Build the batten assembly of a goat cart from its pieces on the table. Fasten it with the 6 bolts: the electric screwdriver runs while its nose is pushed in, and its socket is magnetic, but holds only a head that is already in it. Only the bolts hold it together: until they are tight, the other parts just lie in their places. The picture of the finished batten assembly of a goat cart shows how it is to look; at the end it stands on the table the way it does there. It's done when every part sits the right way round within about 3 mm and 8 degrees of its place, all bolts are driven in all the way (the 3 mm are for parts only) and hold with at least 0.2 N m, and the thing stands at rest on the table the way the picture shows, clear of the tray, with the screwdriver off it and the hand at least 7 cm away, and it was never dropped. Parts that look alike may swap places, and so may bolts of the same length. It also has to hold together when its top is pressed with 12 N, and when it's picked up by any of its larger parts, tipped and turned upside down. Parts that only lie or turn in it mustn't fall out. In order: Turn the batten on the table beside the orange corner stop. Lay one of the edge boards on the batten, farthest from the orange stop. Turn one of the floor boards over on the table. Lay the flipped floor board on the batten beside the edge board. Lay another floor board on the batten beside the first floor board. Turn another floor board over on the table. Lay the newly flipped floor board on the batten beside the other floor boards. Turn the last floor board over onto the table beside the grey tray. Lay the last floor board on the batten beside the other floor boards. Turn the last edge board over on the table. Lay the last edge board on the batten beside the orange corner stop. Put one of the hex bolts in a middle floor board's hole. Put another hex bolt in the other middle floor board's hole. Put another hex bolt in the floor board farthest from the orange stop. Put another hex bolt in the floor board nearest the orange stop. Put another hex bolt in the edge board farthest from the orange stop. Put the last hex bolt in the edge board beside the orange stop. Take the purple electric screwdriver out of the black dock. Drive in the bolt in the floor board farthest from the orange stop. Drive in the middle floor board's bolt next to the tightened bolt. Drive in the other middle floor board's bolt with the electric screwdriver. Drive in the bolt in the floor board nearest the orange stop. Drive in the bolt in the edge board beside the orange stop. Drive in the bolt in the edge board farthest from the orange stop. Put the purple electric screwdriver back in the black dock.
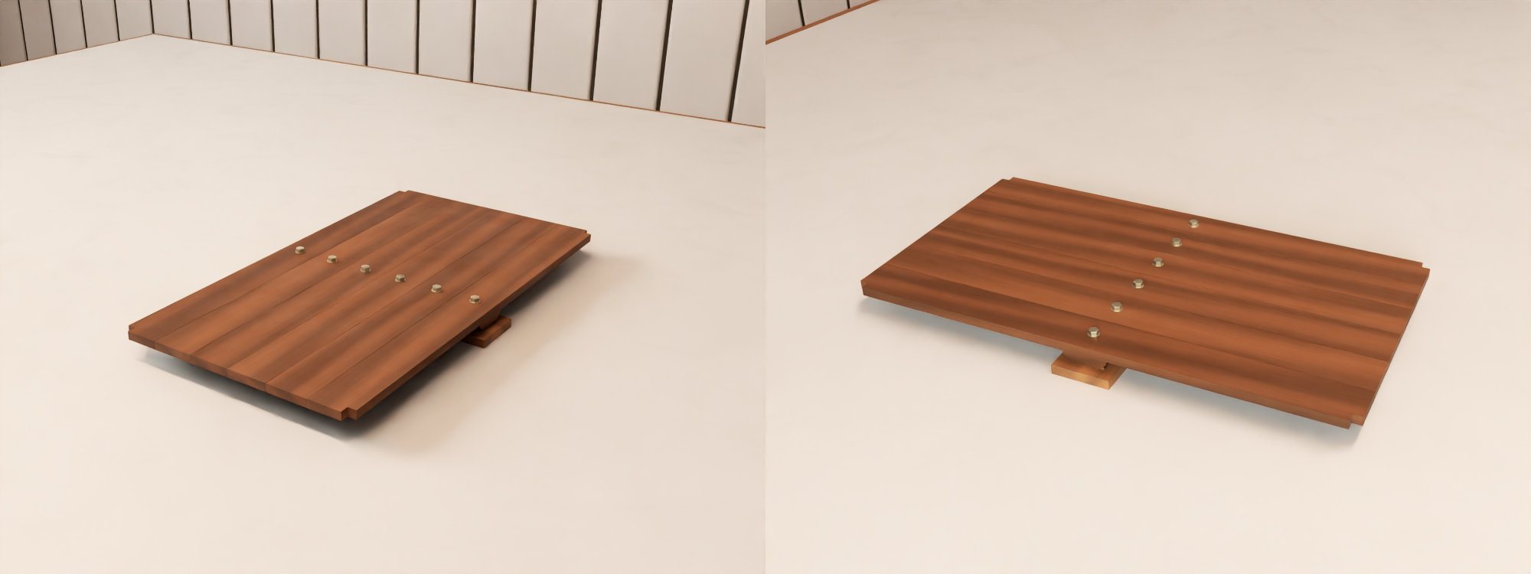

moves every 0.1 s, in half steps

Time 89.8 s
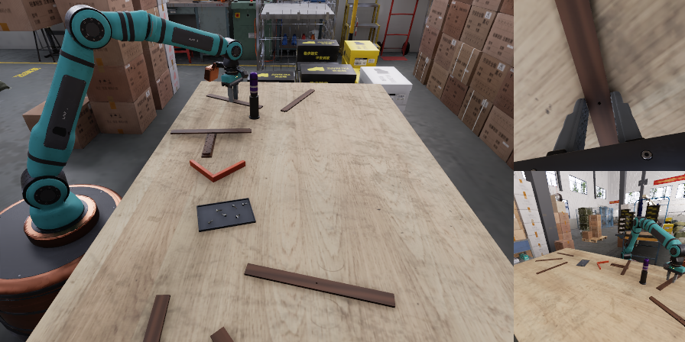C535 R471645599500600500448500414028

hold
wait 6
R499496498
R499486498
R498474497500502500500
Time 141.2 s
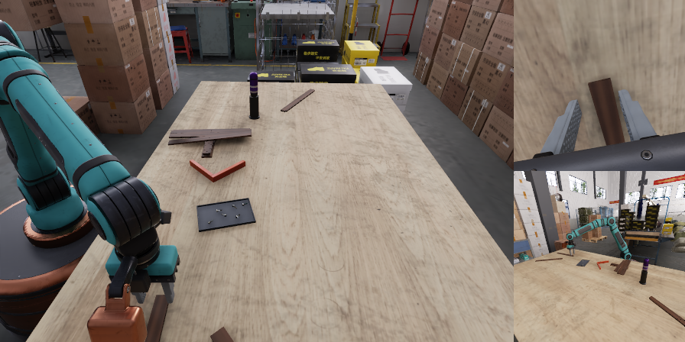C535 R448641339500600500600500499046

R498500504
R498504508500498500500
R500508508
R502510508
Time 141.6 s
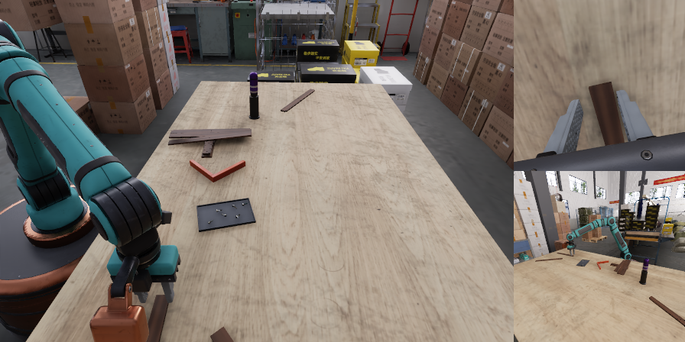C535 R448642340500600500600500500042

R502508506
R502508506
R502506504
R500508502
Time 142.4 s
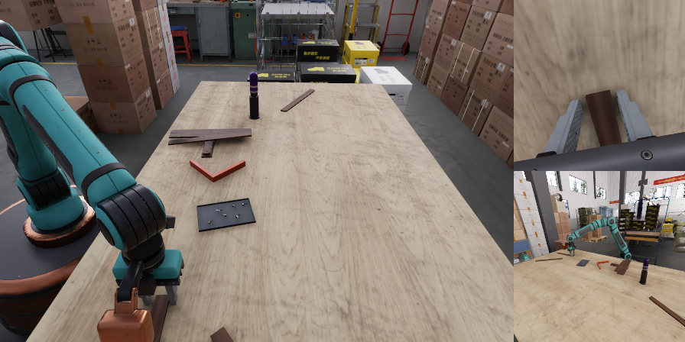C535 R449646341500600500600500500042

R500510502
R498496502
hold
hold
hold
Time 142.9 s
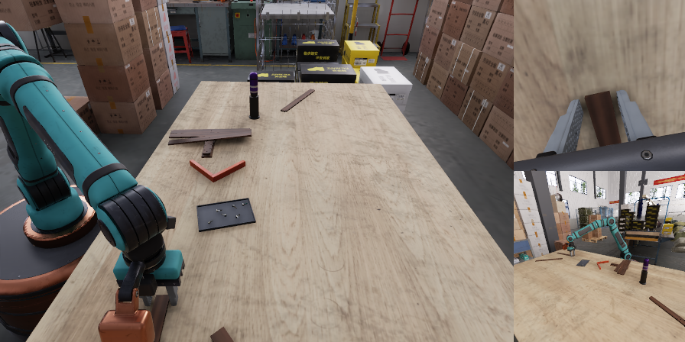C535 R449646341500600500600500500042

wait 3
R498498500500500500497
hold
R496498500
R496498502500500498497
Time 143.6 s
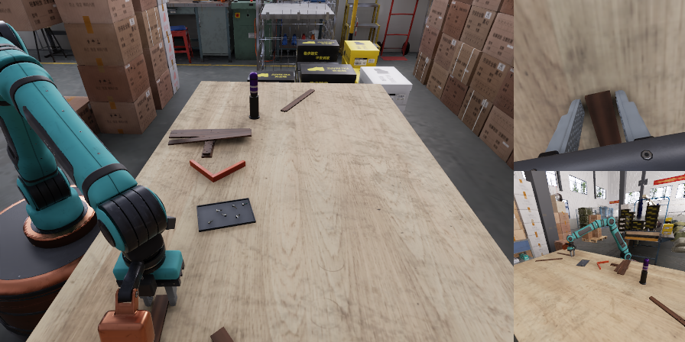C535 R449646341500600500600500500039

hold
R498498502500500498497
hold
R500498502500500500497
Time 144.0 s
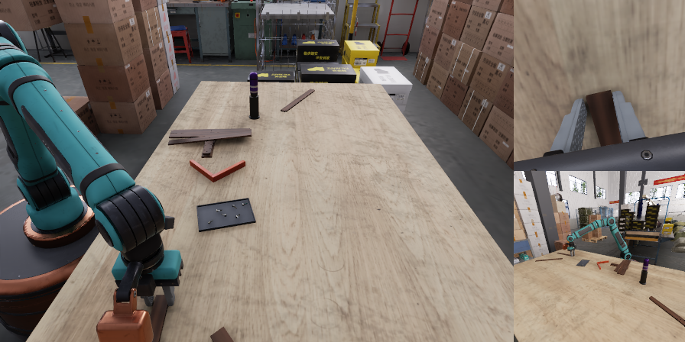C535 R449646341501600500600499500033

hold
R498498500500500500497
hold
R498498500
hold
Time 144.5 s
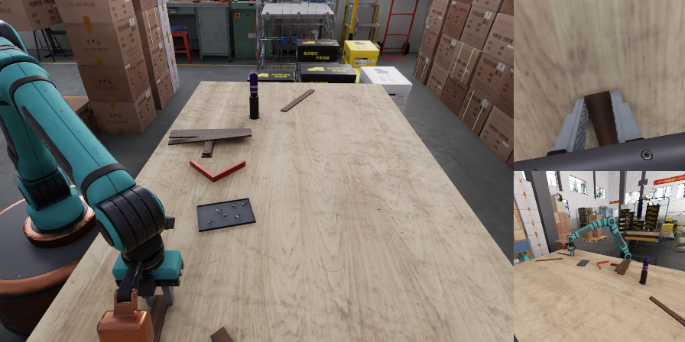C535 R449646341501600500600499500028

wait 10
R498496502
R498488500
R498474500
R500450502500502500500
R502428506504504500500
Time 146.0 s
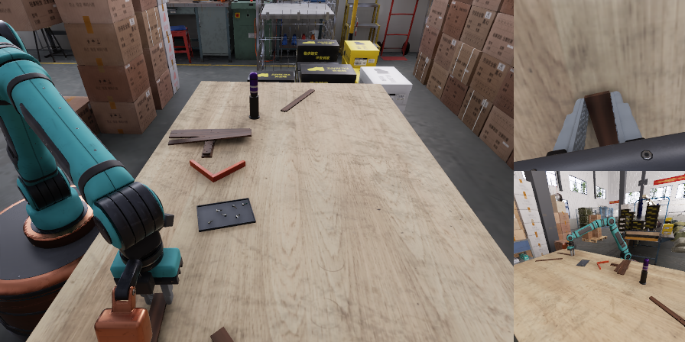C535 R449644341501600500600499500028

R508402510512510498500
R510384516524518498500
R512366524538530495500
R516354533550538493500
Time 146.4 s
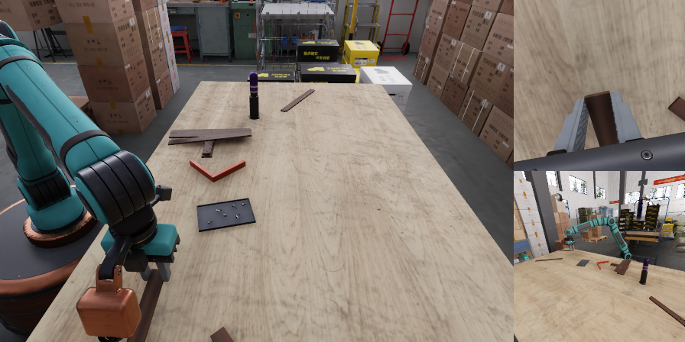C535 R451624343502599512600499490028

R522348538557546488500
R527348542560552484500
R534352545560558477500
R536356551560562472500
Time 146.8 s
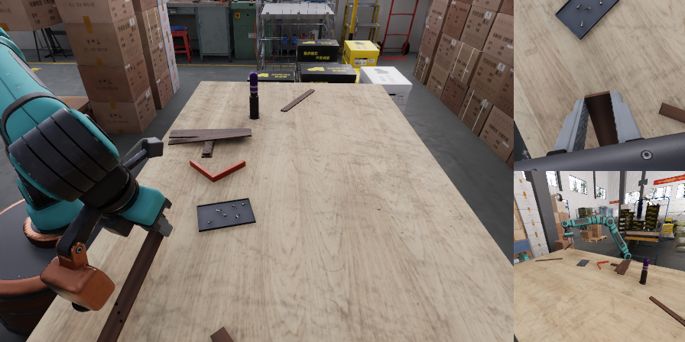C535 R456599350519589542592499460028

R537362556558566464500
R538372557555568458500
R540382555550568453500
R543394556545568448500
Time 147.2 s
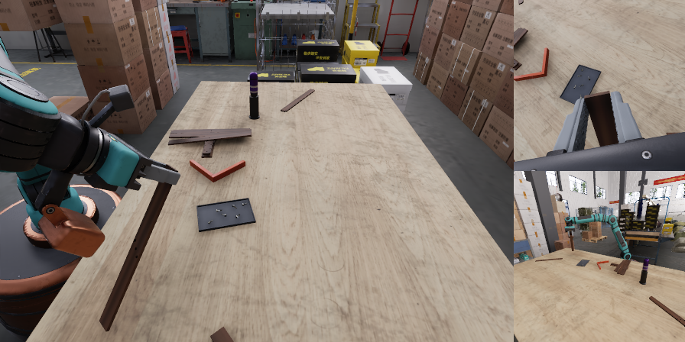C535 R463576359557563552568499427028

R546418557541568442500
R545444557536566437500
R539476555530558436500
R533500552525550434500
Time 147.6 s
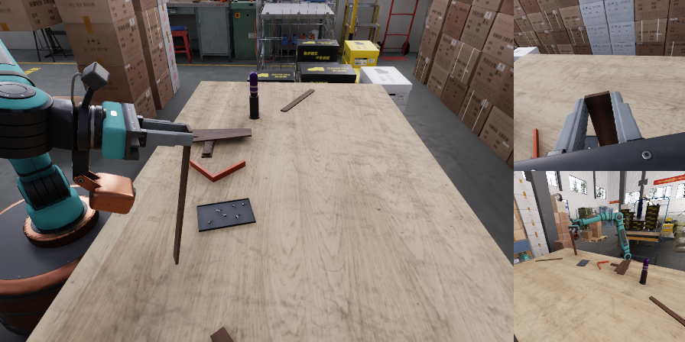C535 R471565369590525535536499407028

R528520549521538433500
R527534548519526431500
R511542538516514434500
R478544518511508449500
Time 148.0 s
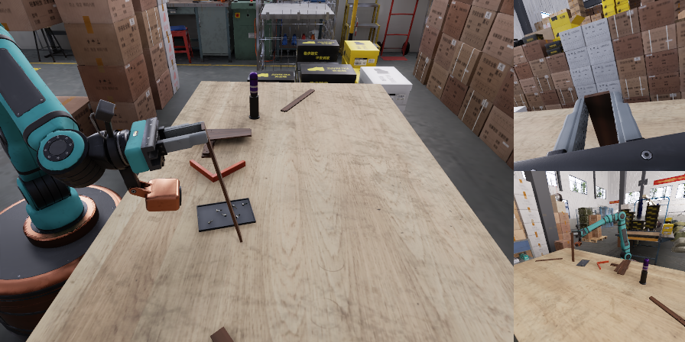C535 R475568377597488519520500402028

R441538501506504471500
R412532492501502492500
R406532490498500512500
R409532488495500528500
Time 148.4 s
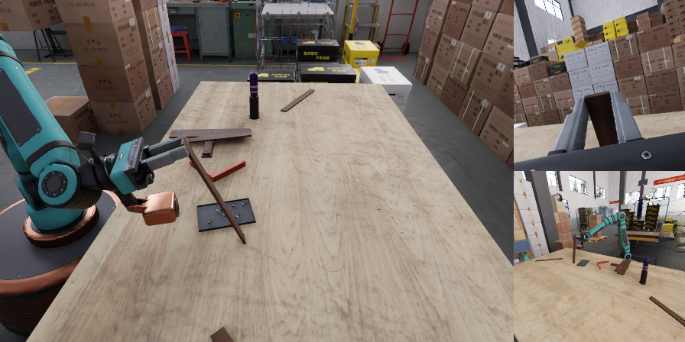C535 R463576376595473516517501401028

R409536488491500543500
R401546485489500555500
R391562483486500569500
R386576480486500581500
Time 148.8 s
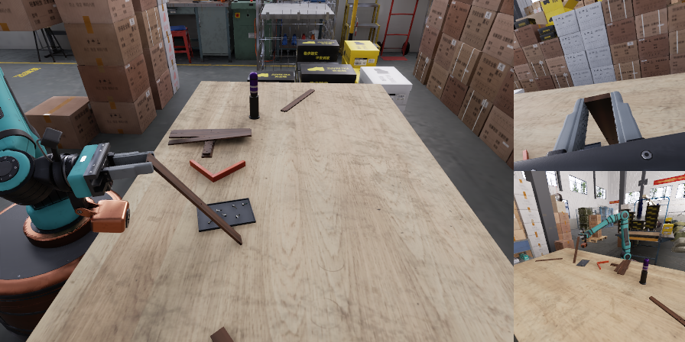C535 R447584374598503517517500401028

R386588480484500591500
R384596480483500595500
R390606479483500597500
R402614481481500596500
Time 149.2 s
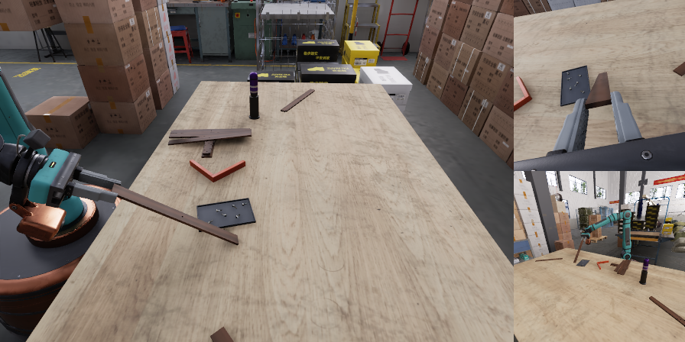C535 R427601370582555515517500402028

R418624483481500596500
R434630484481500596500
R446634486483500594500
R459630489484500591500
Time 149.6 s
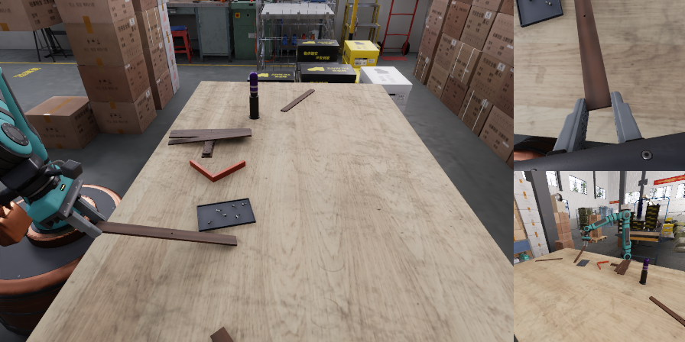C535 R414623367540592507518500402028

R471616493484500576500
R482592499488500555500
R491568505494500533500
R497546508497500516500
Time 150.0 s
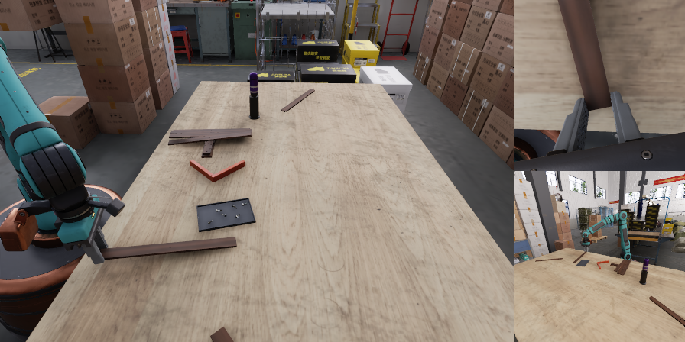C535 R410641366504600500518499402028

R499530506
R499516504
hold
hold
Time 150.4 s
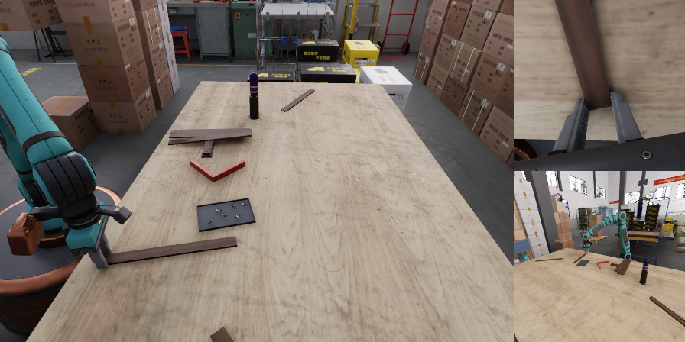C535 R410646367501600499517499402028

hold
hold
hold
R498498502500500500516
hold
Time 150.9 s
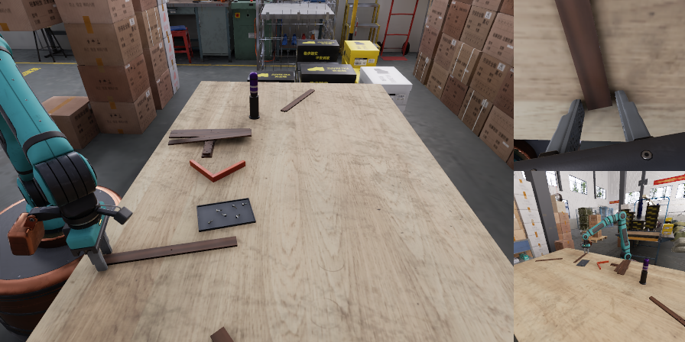C535 R410646367501600500517499402044

hold
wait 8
R502492502
R506484503
R526480505
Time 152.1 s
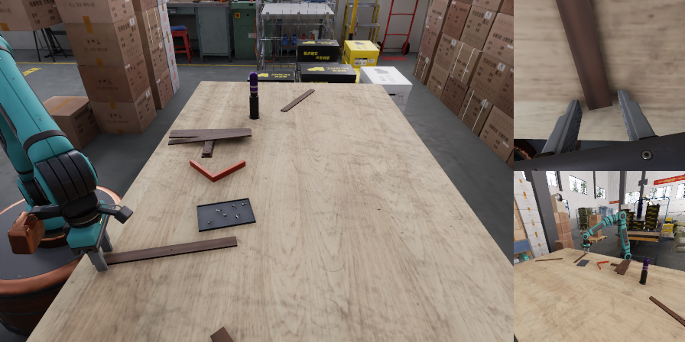C535 R411645367501600500517499402044

R549482509
R578488516
R597494523
R609496527
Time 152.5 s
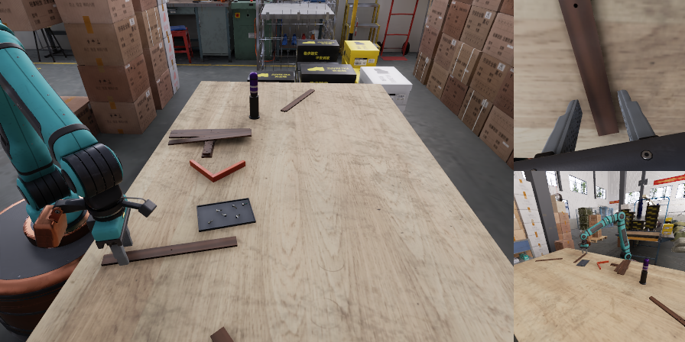C535 R425643370501600499517499402044

R613496528
R606496523
R596496519
R575496513
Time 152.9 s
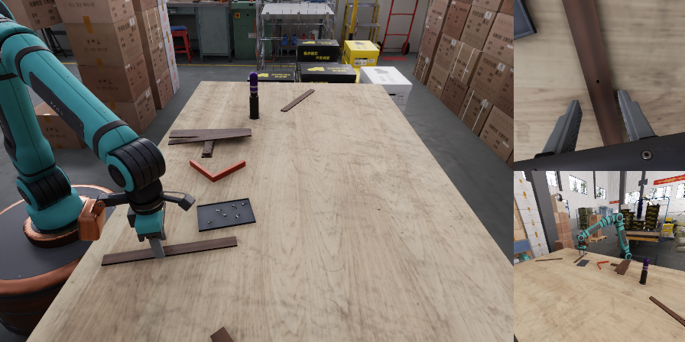C535 R443643374500600499517499402044

R551496511
R527496507
hold
R502498502
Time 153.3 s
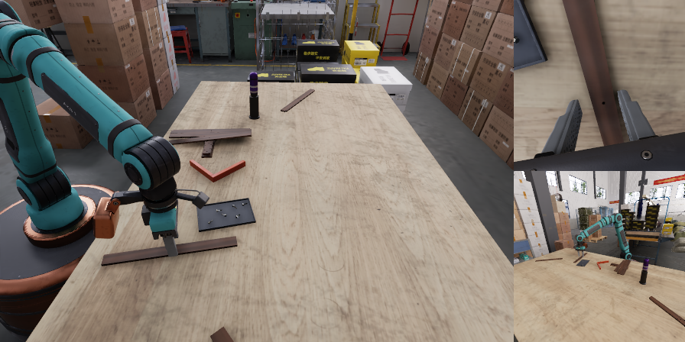C535 R449643375501600500517500402044

hold
hold
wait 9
R498498500500500500503
R496500497
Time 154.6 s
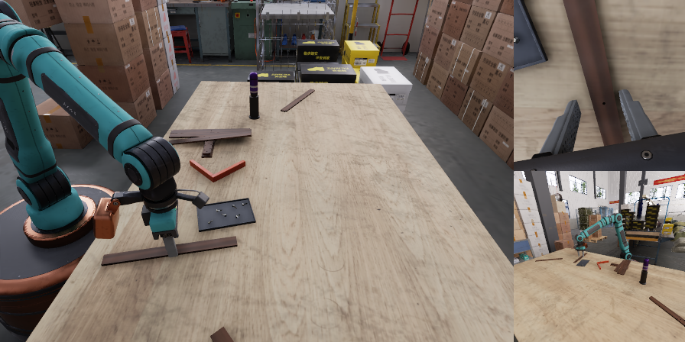C535 R449643375501600500518500402047

R493502495500500500497
R491504494
R491506494
R492506497
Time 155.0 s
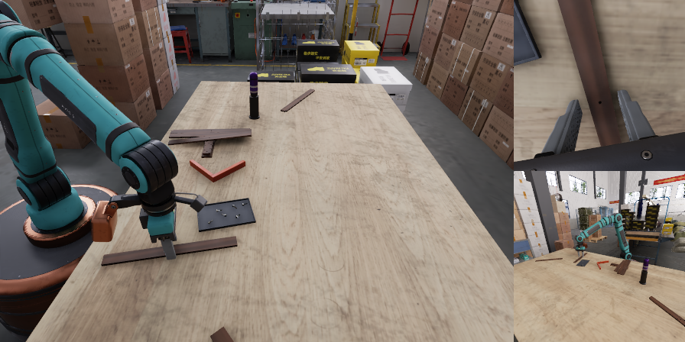C535 R448644374501600500518500402044

R496506499
R498506502
R500506500500502500503
R498508500
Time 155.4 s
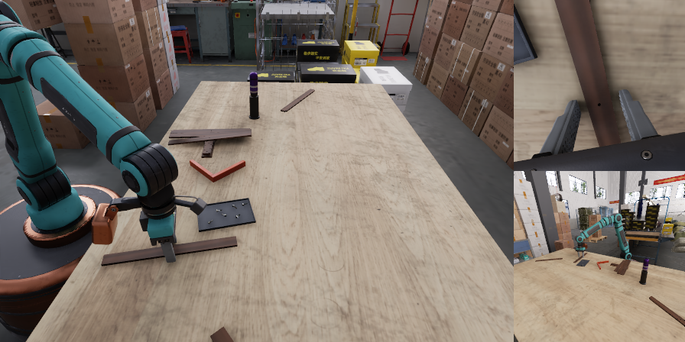C535 R447646373501600500517500402047

R498506500500500500497
R498496502500500500500
R498496500500500500497
hold
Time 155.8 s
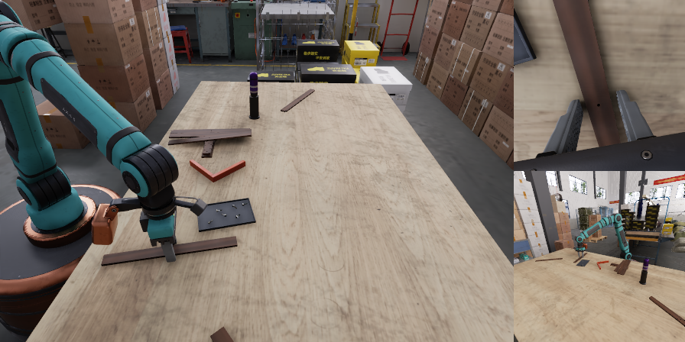C535 R447646373500600500517500401042

hold
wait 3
R500496502500500500497
R500494502
R500492502498500500497
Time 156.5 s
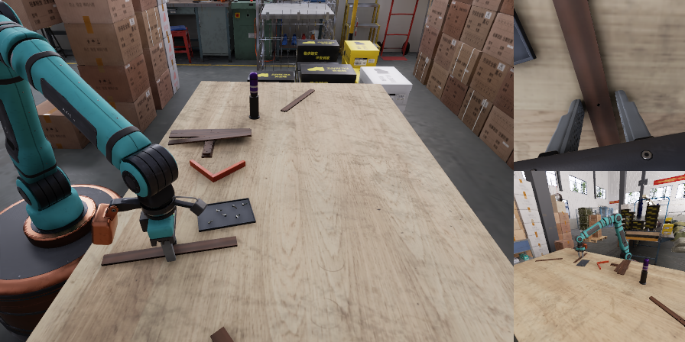C535 R447646373500600500517500401039

hold
R498494502500500500497
hold
R498496502500500500497
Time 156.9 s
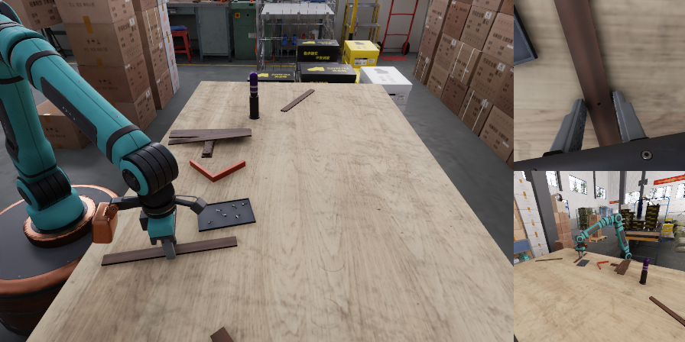C535 R447645373500600500517500401033

R498496502
R498496502500500500497
hold
R500498500500500500497
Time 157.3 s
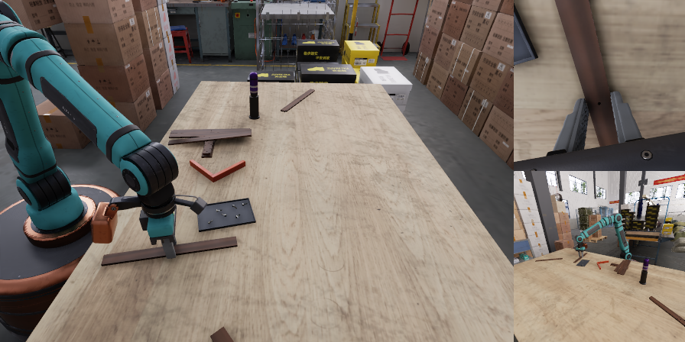C535 R447645373500600500517500401028

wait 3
R498496502
R498488502
R498478502500498500500
R499452508500492500500
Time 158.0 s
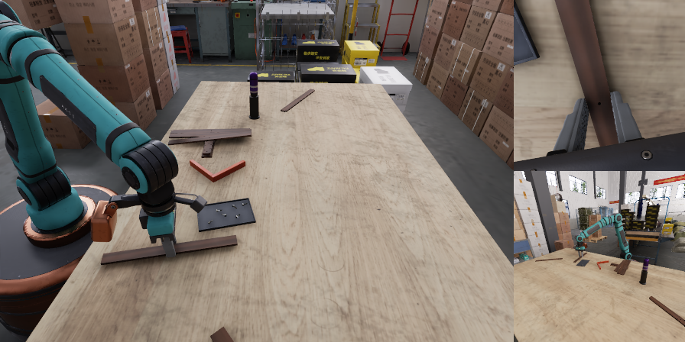C535 R447644373500600500517500401028

R499432516500482500500
R502420545500464498500
R502424576500446498500
R504440605500430500500
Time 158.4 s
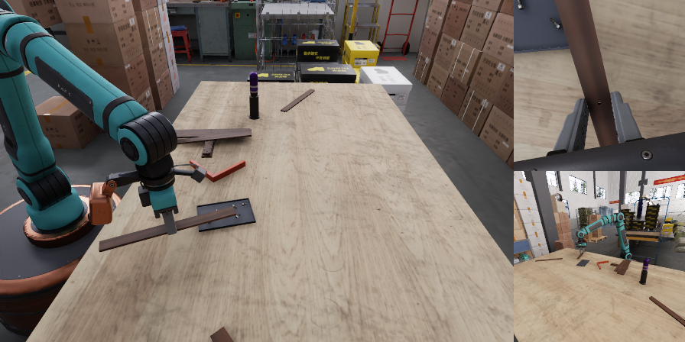C535 R448631382501600500540500408028

R506460615500420500500
R508478616500416500500
R508490612501416498500
R507496609501416499500
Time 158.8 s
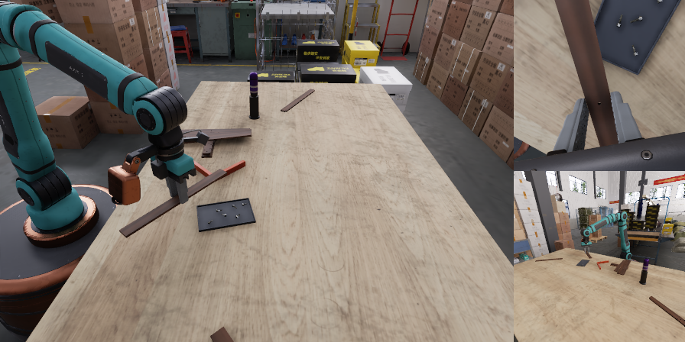C535 R450627402501600500580499440028

R505500604502416499500
R505502602500414500500
R505504602500414500500
R506502601500414500500
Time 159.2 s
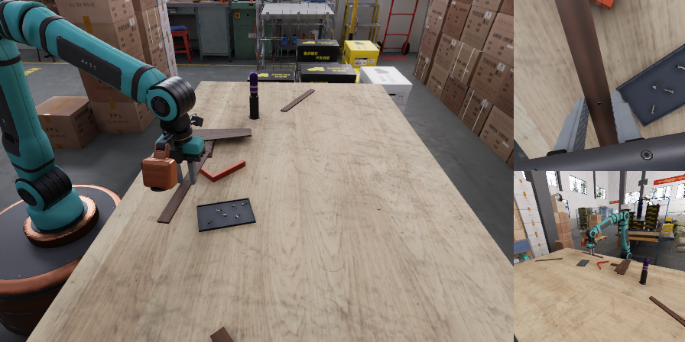C535 R451628420500600499599500488028

R504496599502416500500
R503494598502416500500
R502494598502416498500
R504494599502416498500
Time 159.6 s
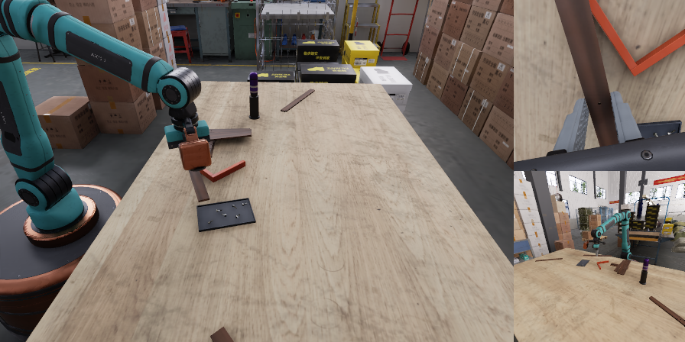C535 R452628437500600500592500540028

R504494601501416498500
R504496603500416500500
R504500607500414500500
R505498612503414500500
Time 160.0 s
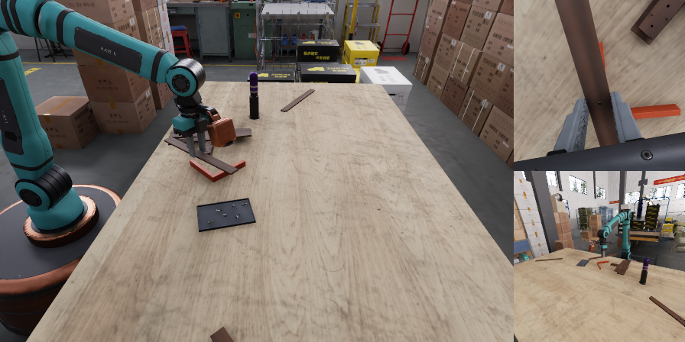C535 R453628455500600499560500580028

R508498617503416500500
R508502621502420499500
R509514622502426499500
R505530604502440499500
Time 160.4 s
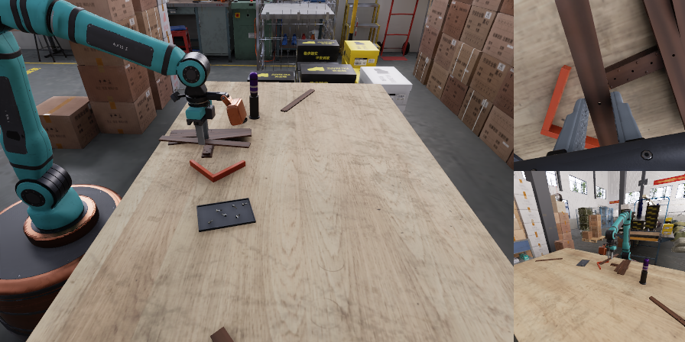C535 R454629476501600500515500599028

R499544578502456500500
R497548545502476500500
R497540518
R500524504
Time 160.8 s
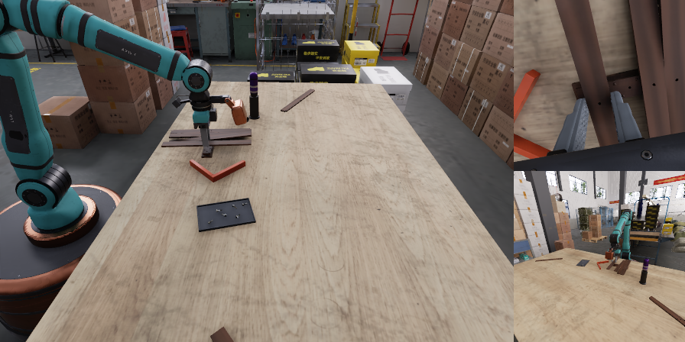C535 R454636484501600500500500600028

hold
hold
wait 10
R496500506
R496502516
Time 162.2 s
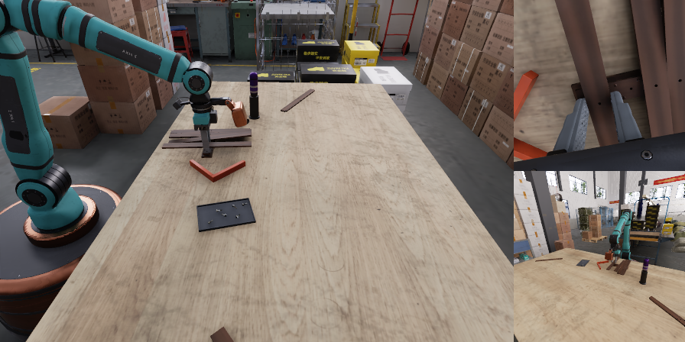C535 R454638484501600501500499600028

R496504530
R496506540
R496506542
R496504534
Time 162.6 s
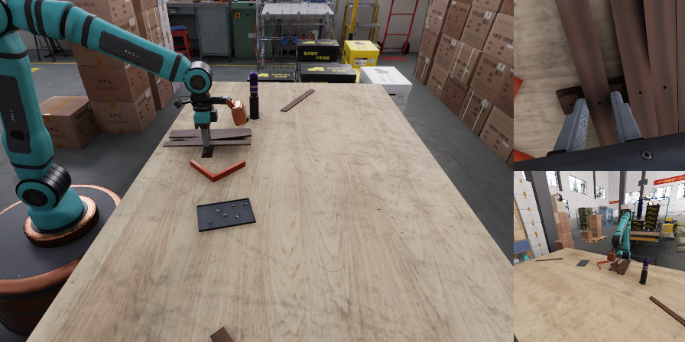C535 R454640490501600500500500600028

R498502524
R498504514
R500504510
R500504506
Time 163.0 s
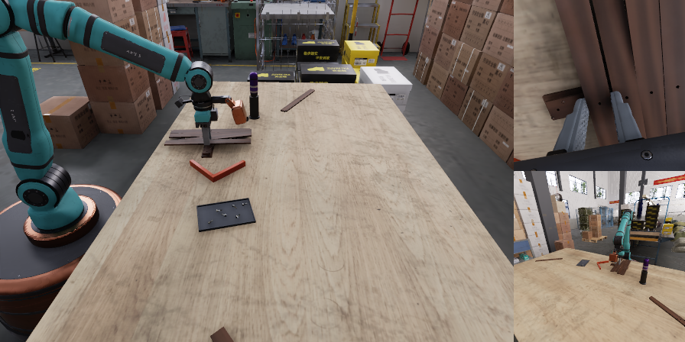C535 R454641493501600500500500600028

R500500506
hold
R498500504
hold
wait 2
